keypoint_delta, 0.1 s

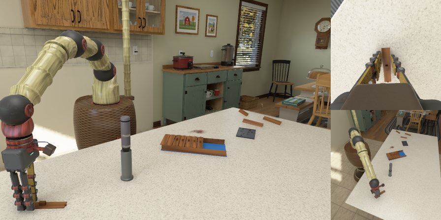R -398 449 593, 0 100 0, -3 0 100, 29. Base. Camera 474, 0 27 96, 100 -2 0

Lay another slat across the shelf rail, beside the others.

R500502502499499493499499506
